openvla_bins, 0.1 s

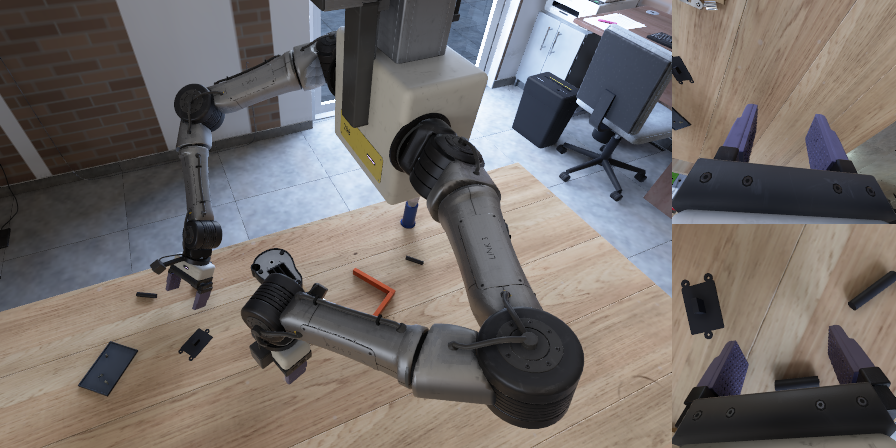R -389 182 1053, -34 90 27, -83 -42 37, 90. L -91 237 708, -2 68 73, 68 55 -49, 55. Base. Camera 1701, 2 -68 -73

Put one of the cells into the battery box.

131 124 131 131 130 127 216 128 128 128 128 128 128 150 128 128 128
